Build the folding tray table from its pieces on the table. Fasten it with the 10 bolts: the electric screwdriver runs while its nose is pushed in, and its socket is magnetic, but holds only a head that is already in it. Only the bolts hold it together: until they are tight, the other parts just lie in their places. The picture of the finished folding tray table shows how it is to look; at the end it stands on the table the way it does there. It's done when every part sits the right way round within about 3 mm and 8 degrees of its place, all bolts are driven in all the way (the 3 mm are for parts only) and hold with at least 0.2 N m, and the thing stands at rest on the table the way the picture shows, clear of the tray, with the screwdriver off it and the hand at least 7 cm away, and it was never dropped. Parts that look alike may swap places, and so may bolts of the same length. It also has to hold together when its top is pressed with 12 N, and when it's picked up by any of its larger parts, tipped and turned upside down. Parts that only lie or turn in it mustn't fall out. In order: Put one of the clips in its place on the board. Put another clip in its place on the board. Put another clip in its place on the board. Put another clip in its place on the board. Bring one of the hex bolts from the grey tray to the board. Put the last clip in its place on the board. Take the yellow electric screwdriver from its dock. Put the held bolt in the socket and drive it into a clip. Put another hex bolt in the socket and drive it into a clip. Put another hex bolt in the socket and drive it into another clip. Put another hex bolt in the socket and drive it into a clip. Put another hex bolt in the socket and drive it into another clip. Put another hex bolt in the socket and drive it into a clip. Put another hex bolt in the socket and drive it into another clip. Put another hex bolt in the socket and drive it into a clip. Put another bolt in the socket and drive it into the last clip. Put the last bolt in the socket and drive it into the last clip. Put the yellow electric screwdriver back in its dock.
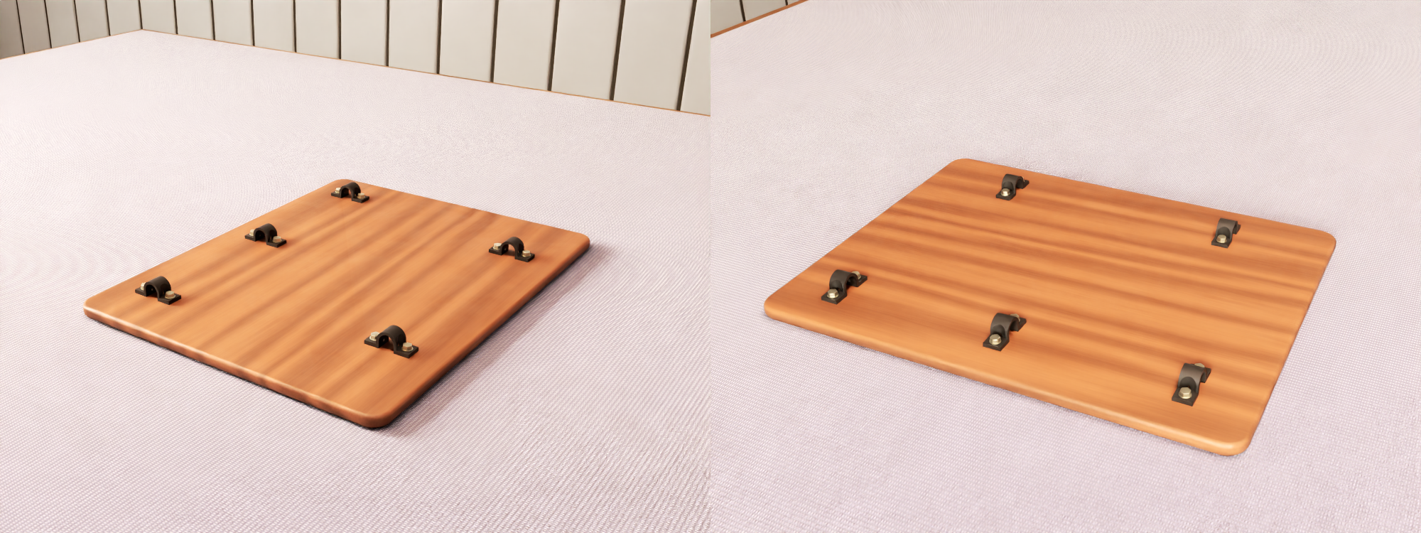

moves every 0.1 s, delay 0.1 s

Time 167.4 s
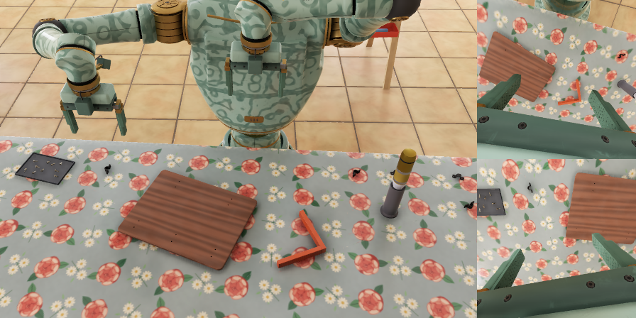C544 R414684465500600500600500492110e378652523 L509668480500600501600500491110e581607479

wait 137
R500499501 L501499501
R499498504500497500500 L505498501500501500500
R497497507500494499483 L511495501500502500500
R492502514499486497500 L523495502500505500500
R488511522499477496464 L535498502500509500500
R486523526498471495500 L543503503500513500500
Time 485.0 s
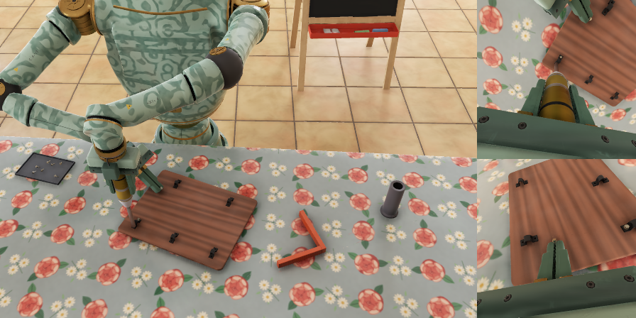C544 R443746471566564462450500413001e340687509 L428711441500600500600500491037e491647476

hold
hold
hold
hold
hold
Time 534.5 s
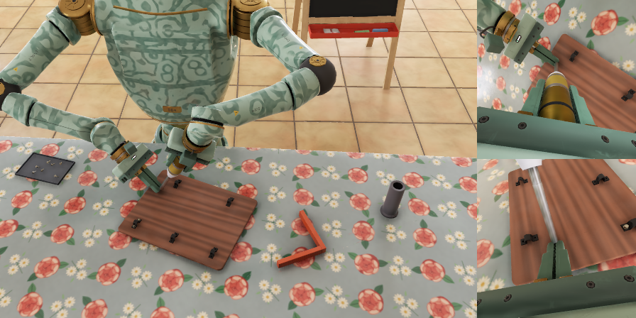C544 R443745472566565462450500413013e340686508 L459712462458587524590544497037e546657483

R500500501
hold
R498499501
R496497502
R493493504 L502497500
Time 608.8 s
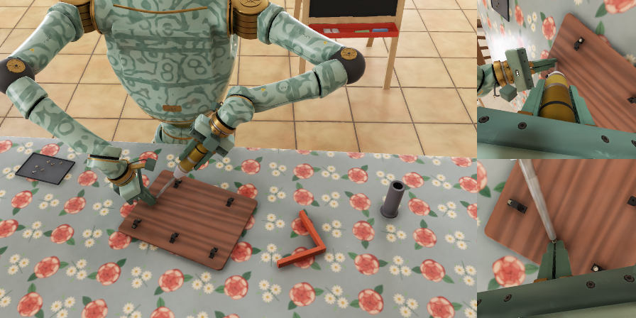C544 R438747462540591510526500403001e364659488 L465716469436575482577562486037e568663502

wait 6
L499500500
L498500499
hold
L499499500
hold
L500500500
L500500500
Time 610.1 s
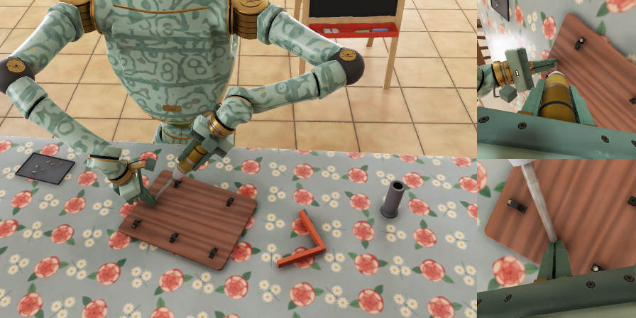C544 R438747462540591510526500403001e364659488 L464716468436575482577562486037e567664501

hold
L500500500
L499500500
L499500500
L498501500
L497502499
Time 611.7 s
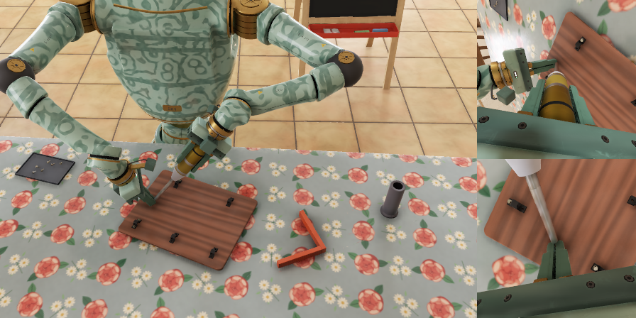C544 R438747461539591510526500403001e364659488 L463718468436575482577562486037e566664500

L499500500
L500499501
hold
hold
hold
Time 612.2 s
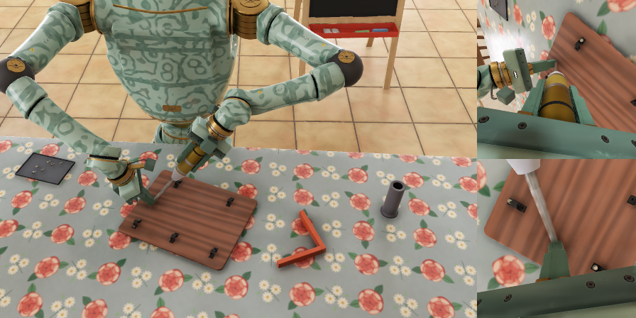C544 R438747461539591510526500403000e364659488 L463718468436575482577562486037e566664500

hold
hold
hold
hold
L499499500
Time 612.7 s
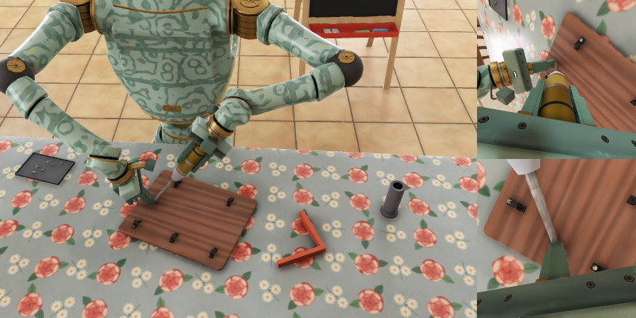C544 R438747461539591510526500403000e364659488 L463718468436575482577562486037e566664500

hold
hold
hold
R501504502
hold
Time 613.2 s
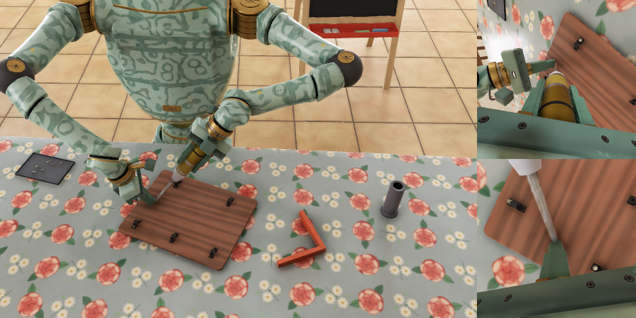C544 R438747461540591510526500403000e364659488 L463718468437576483578561486037e566664500

hold
hold
hold
hold
hold
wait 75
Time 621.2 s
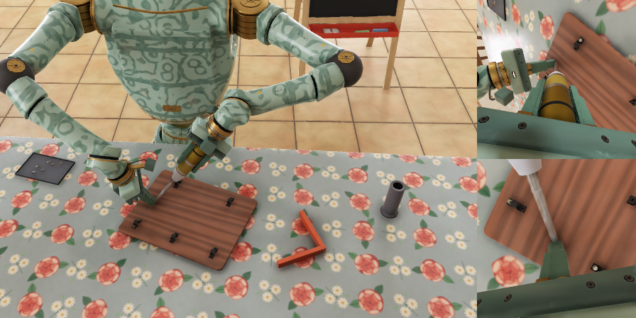C544 R438747461540591510526500403000e364659488 L463718468437576482578561486037e566664500

hold
hold
hold
hold
hold
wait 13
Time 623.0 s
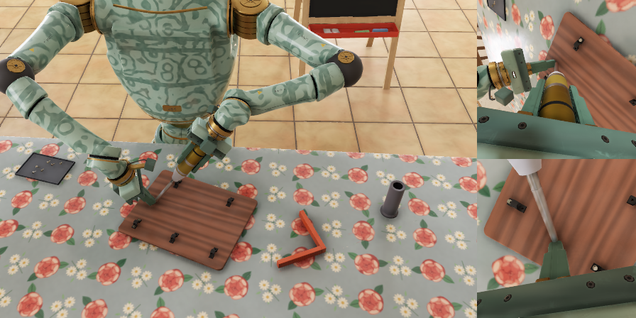C544 R438747461540591510526500403000e364659488 L463718468437576482578561486037e566664500

hold
hold
R501503502
R500500500500500500500 L500499500500500500500
hold
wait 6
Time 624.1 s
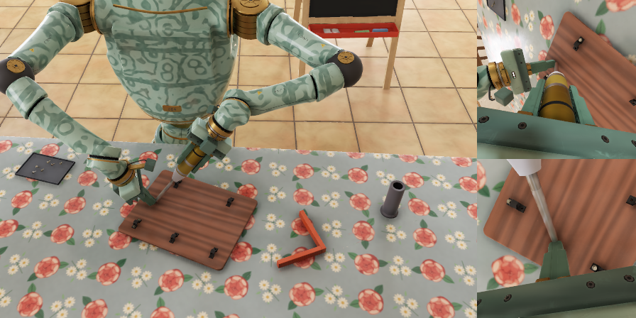C544 R438747461540591510526500403000e364659488 L463718468437576483578561486037e566664500

hold
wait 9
R500500501 L500497501500500501500
R500501502 L499496501499500502500
R500500502
R500498502500500500514
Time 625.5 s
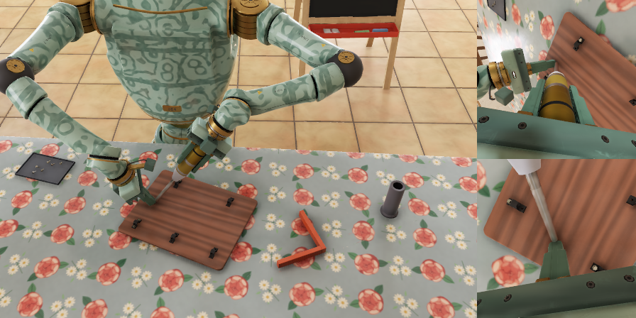C544 R438747461540591510526499403000e363659488 L463718468437576483578561486037e566664500

R500498501500500500509
L500499501500500502500
L501499501500500501500
hold
R500498500
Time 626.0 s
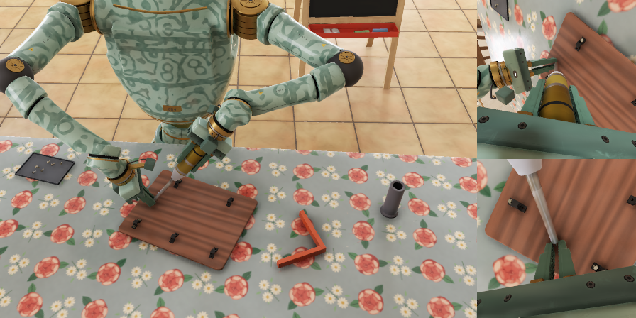C544 R438746462540591510526500403008e363658488 L463717468436575482577563486037e566664501

R499497500
R497492500500500500505 L501497501
R494487499500499500500 L503495502
R489481497499497500497 L504491503500500498500
R485477497497493500500 L504487504501500496500
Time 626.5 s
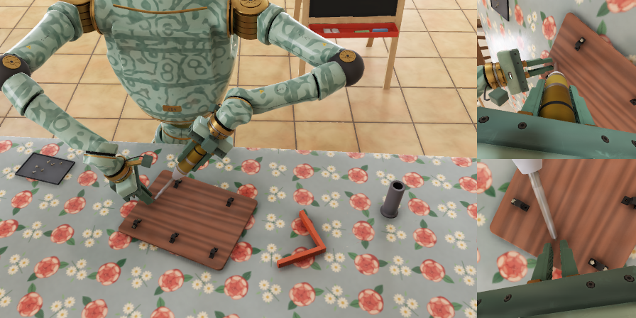C544 R437743461540591510526500403013e362656489 L464717468436575482577563486037e567664501

R479477497494484499500 L501484505503500491500
R473480497491474499500 L496482507504500484500
R468485498488466498500 L490481508506500478500
R465487498486461498500 L485480508507500475500
R464490500486459498500 L483481508507500474500
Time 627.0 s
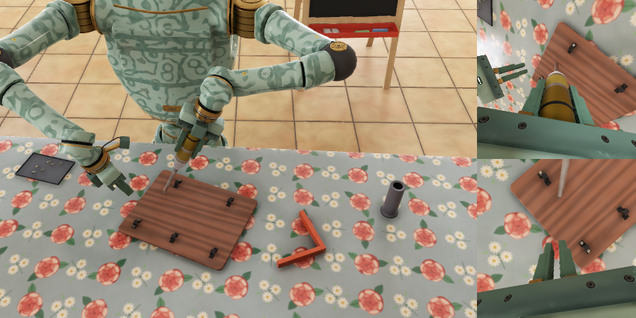C544 R423732459537592512564484425010e351653493 L463708472459591489591540490037e559653492

R464491502487458498500 L482483508506500475500
R465493504487458498500 L483488508505500478500
R466494506488458497500e480503515 L485496507504500482500
R466495510488458497500 L489502505503500489500
R466496512488458497500 L494507503
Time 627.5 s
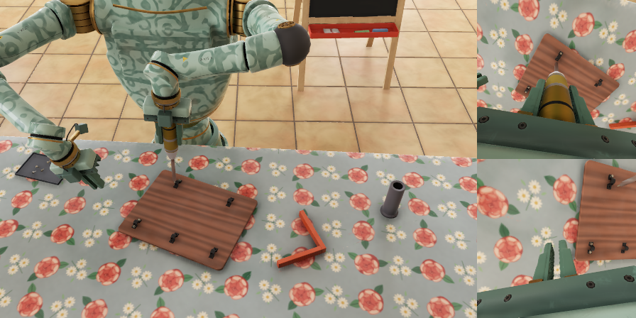C544 R404728461531594514595469497010e338656502 L454703476498600499600502492037e528633480

R468498515489458497500 L498507502500500499500
R469499517490458497500 L500504501
R469500520490458497500 L500501500500500500500
R470501522491457496500
R471501523491457496500
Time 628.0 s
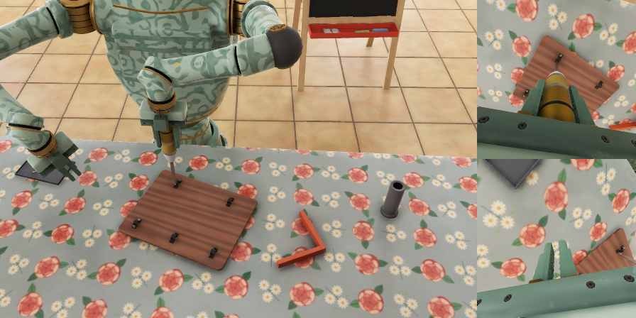C544 R386727470525595516565471570010e327659513 L453706476500600500600500492037e523634478

R472502524492458496500
R474503526492457496500 L500498501
R475504526493457495500
R475504526493457495500e487500525
R476505527494457495500
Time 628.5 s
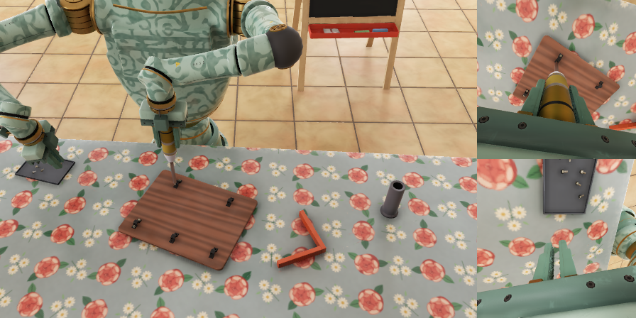C544 R372729483519596519492483598010e318662528 L453706476500600500600500492037e524634478

R477506528495457495500
R478507528495457495500
R478509528495459495500
R480512528496462495500
R482516525498471496500
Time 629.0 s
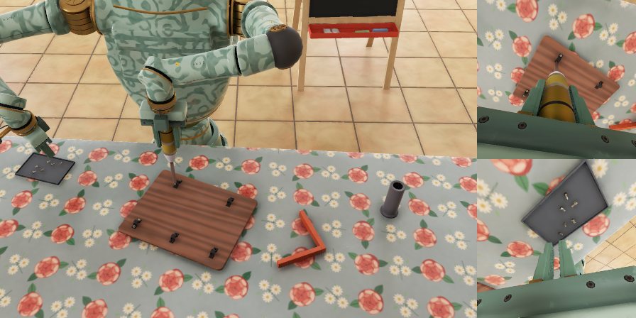C544 R360733498513597521424496565010e312663542 L453706476500600500600500492037e524634478

R485519521499480497500
R490521514499489498500
R495520508
R498516504
R499511502
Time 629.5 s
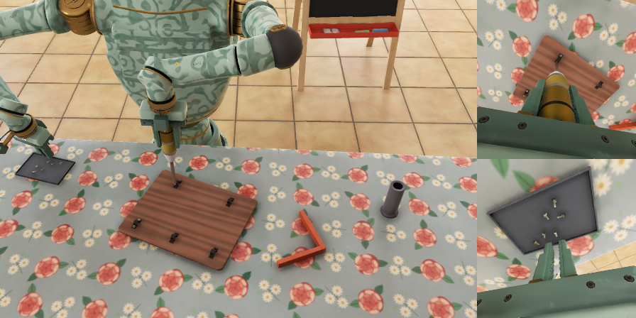C544 R354744506511597522410501543010e311664550 L453706476500600500600500492037e524634478

hold
hold
R501499500
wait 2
R500500501
hold
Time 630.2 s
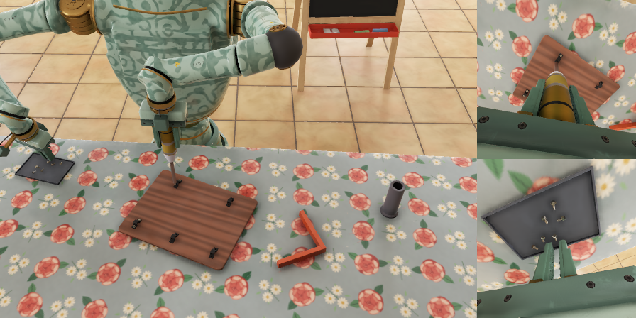C544 R354746506511597521410501543010e311664550 L453706476500600500600500492037e524634478

hold
hold
hold
hold
hold
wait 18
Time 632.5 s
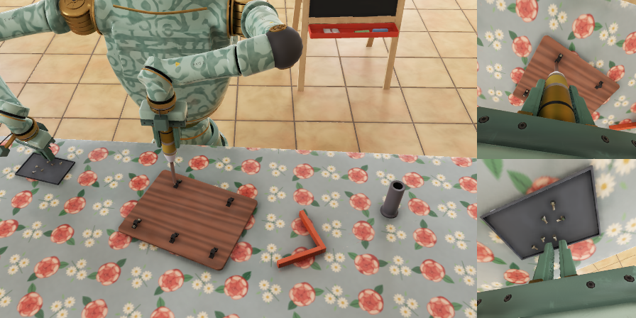C544 R354746506511597521410501543010e311664550 L453706476500600500600500492037e524634478

hold
hold
hold
hold
hold
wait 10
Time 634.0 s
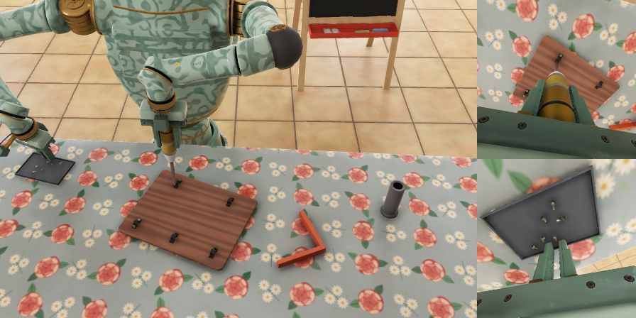C544 R354746506511597521410501543010e311664550 L453706476500600500600500492037e524634478

hold
hold
hold
hold
hold
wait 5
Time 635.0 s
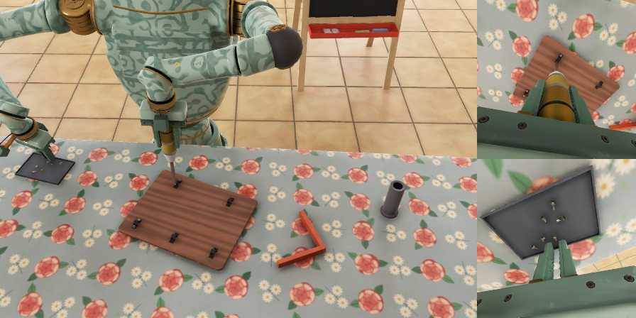C544 R354746506511597521410501543010e311664550 L453706476500600500600500492037e524634478

hold
hold
hold
hold
hold
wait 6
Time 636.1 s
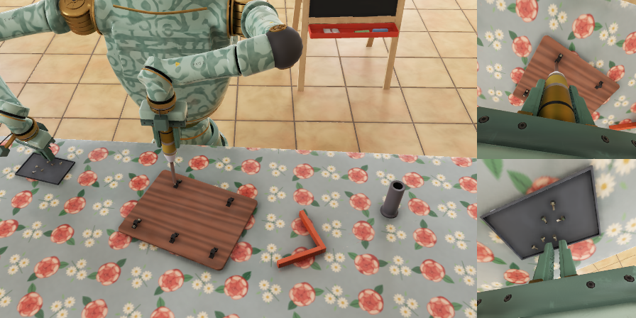C544 R354746506511597521410501543010e311664550 L453706476500600500600500492037e524634478

hold
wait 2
L500500501
L500503501
L500503501
R500500501 L501502501
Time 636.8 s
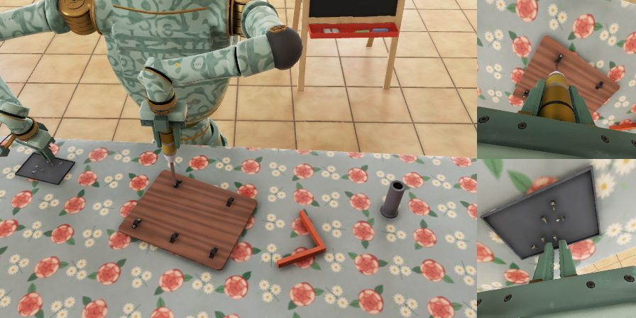C544 R354746506511597521410501543010e311664550 L453707476500600500600500492037e523635478

hold
R500500501 L500500501
R500501501
R500502501
R500504501
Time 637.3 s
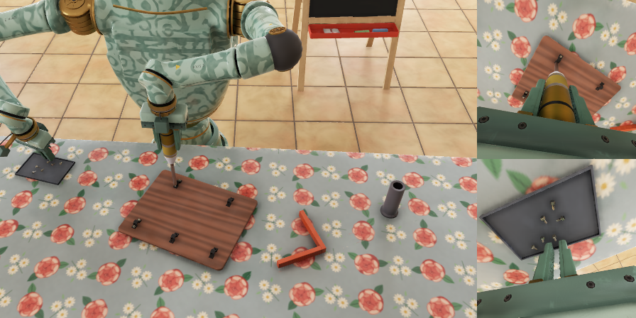C544 R354746506511597521410501543010e311665550 L453708476500600500600500492037e523636478

R500505500 L500499501
R500504500
R501502500
R501501500 L501500501
hold
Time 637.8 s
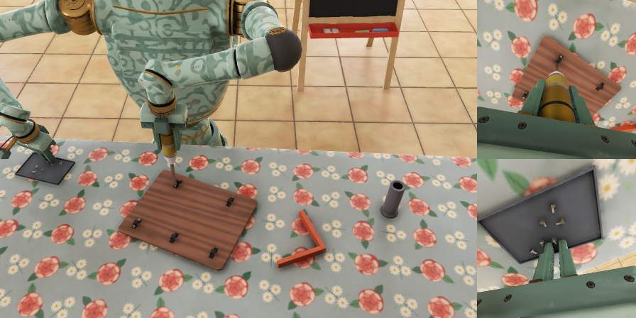C544 R354748506511597522410501543010e311665549 L453708476500600500600500492037e523636478

L500500500
hold
L500499500
hold
hold
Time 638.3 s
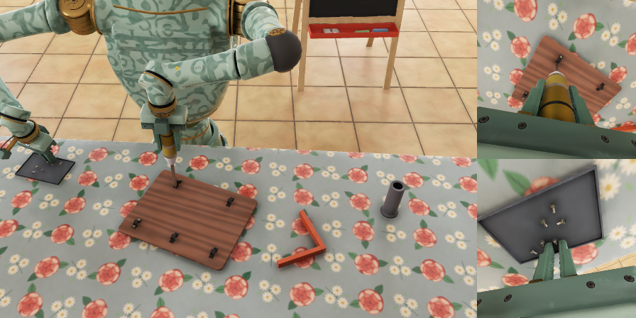C544 R354749506511597522410501543010e311665549 L453709476500600500600500492037e523636478

hold
hold
hold
hold
hold
hold
hold
hold
hold
hold
hold
hold
hold
hold
R500500501
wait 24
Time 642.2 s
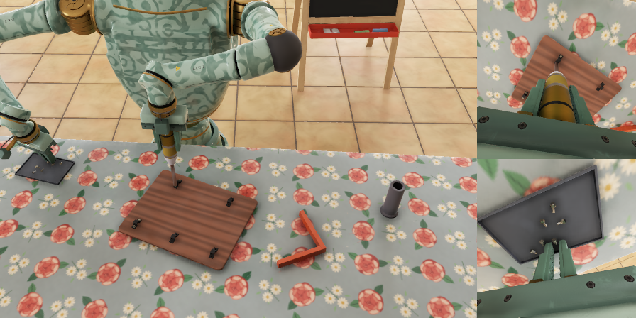C544 R354749506511597521410501543010e311665549 L453709476500600500600500492037e523636478

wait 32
R500500500500500500490
hold
L500499501
hold
R500500501 L500500501
hold
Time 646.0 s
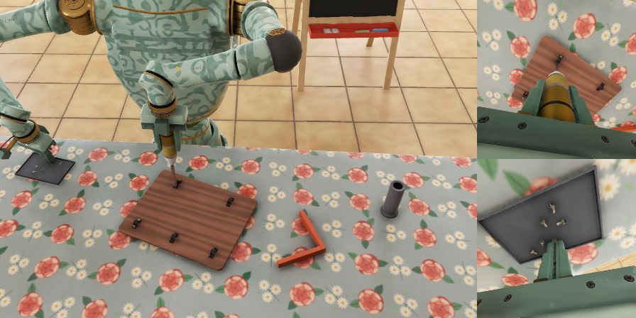C544 R354749506511597521410501543002e311665549 L453709476500600500600500492037e523636478

L500500501
hold
hold
L500499500
hold
hold
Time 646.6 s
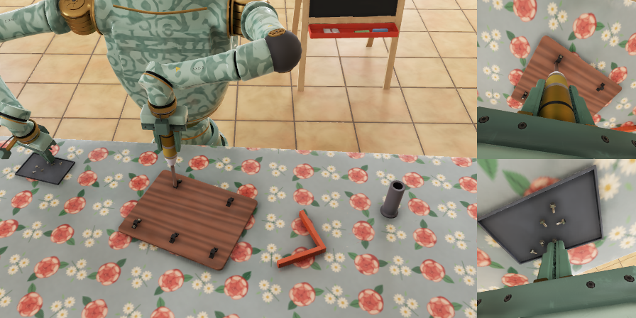C544 R354749506511597521410501543001e311665549 L453710476500600499600500492037e523636478

hold
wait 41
R500498500 L500499501
R500494500 L500498501
R501487499500501500500
R503481497501504501500 L500497501
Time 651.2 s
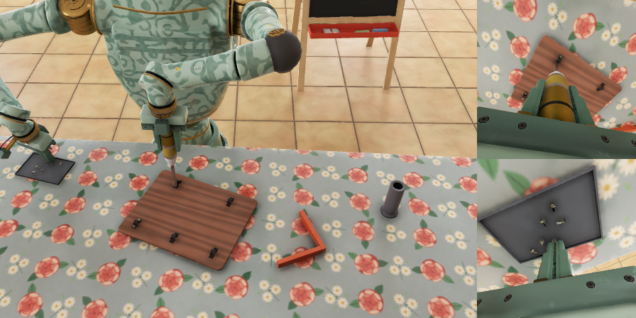C544 R354748506511597521410501543001e311665550 L453710476500600499600500492037e523636478

R507478492502513502500
R511478486502523503500
R514480480503531504500e503496484 L500499500
R516484477505537504500 L500500500
R518486476506541505500
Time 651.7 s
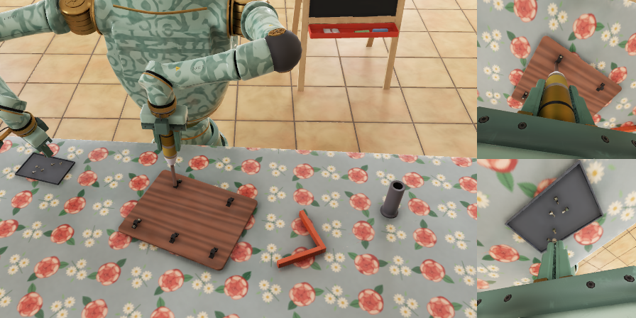C544 R358737500513597521428495569001e312663546 L453709476500600500600500492037e523636478

R520488475506542505500 L501500501
R520490475506542505500
R521491475507542505500
R522492475507541505500
R522492475508541504500e511494475
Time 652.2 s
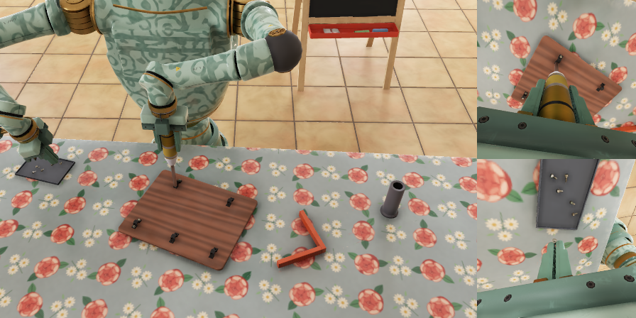C544 R368731487521596520497481598001e316663533 L453710476500600499600500492037e523636478

R523493476508542504500
R524493477509542504500
R526494478510541504500
R526494478510541503500
R527496480511541503500
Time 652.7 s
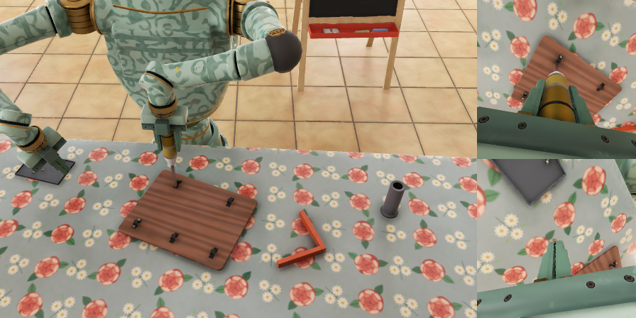C544 R381727473527594518566468568001e322660520 L453710476500600499600500492037e523636478

R528497481511541503500
R529498483512540503500
R530498484513540503500
R530499486513540503500e519490481
R531500488514540503500
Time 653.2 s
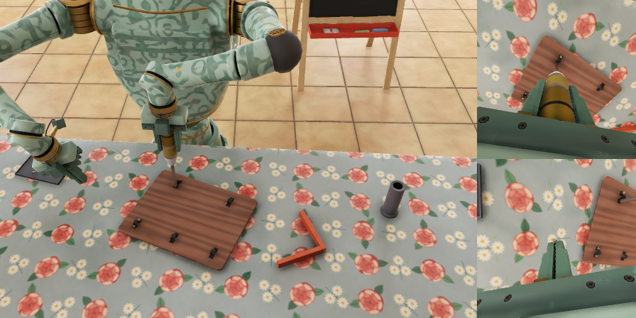C544 R396726463535592516594466496001e331658508 L453710476500600499600500492037e523636478

R532501491514540503500
R533503493515540502500
R533504495515539502500
R533505496515538502500
R532506499514534501500
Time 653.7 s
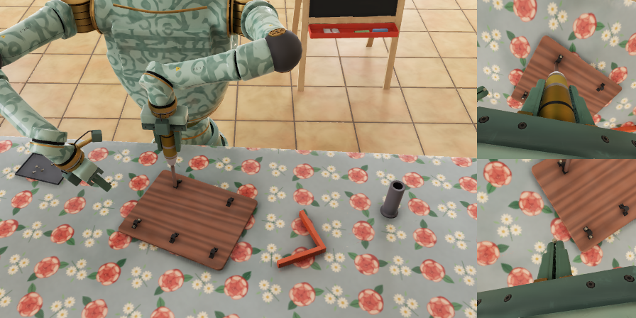C544 R414728458541590514565482426001e342654499 L453710476500600499600500492037e523636478

R532508502512528501500
R531511503508519501500
R530514504504510500500e522502489
R526517505
R521519504500501500500
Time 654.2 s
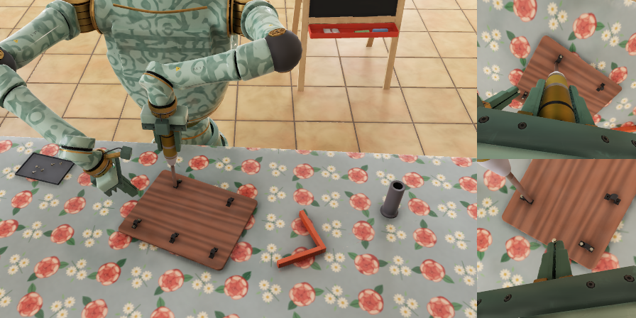C544 R431733458545588512527500404001e354654492 L453710476500600499600500492037e523636478

R514521503
R508521502
R503518501
R500514501
R499510501
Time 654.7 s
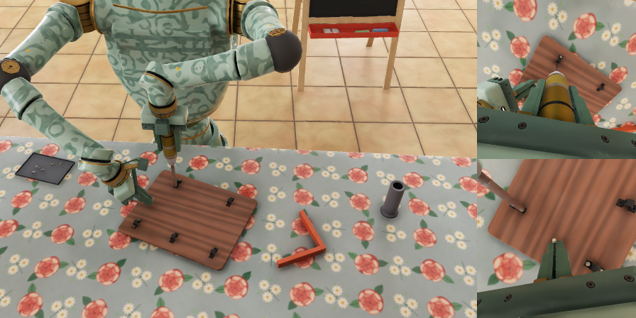C544 R437744459545588512526500404001e360661489 L453710476500600499600500492037e523636478

R500506500
R500503501
R500504501
hold
hold
hold
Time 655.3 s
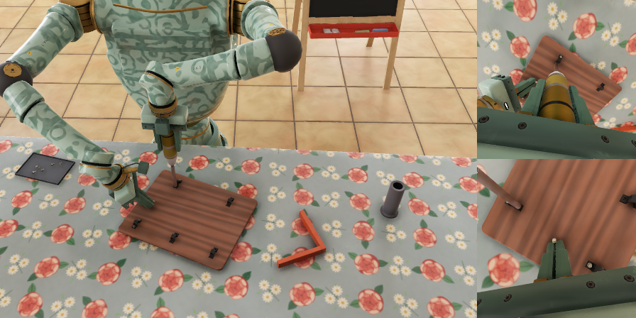C544 R437746459546588512526500403001e361663489 L453710476500600499600500492037e523636478

hold
hold
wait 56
L500500500
L500501500
L500502500
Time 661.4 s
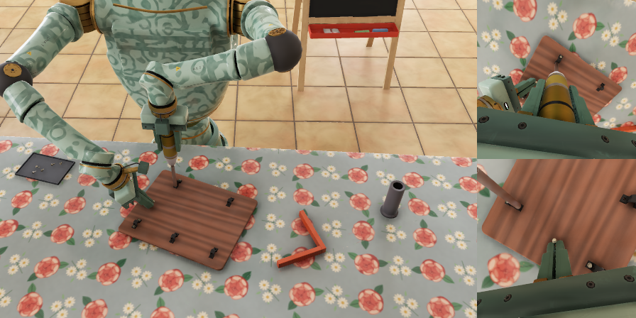C544 R437746459546588512526499403001e361663489 L453710476500600499600500492037e523636478

L500504500
hold
hold
hold
L500503500
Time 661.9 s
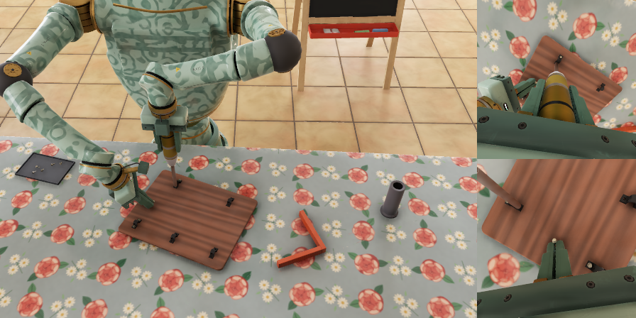C544 R437746459546588512526499403001e361663489 L453710476500600499600500492037e523637478

hold
hold
hold
hold
hold
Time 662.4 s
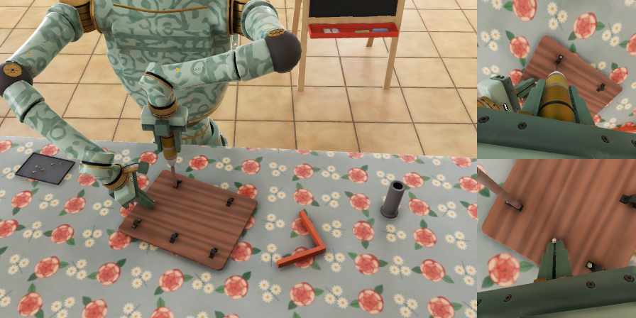C544 R437746459546588512526499403001e361663489 L453710476500600499600500492037e523637477

hold
hold
hold
hold
hold
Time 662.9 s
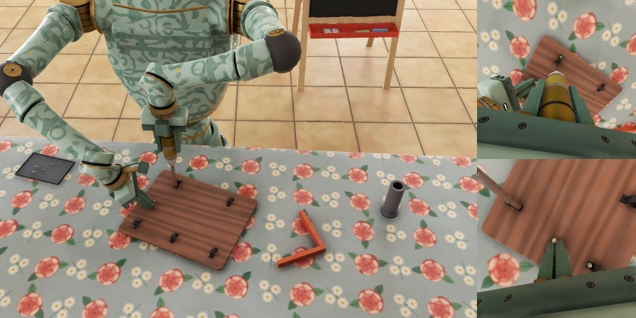C544 R437746459546588512526499403001e361663489 L453711476500600499600500492037e523637477

hold
hold
hold
L500501501
L500500500
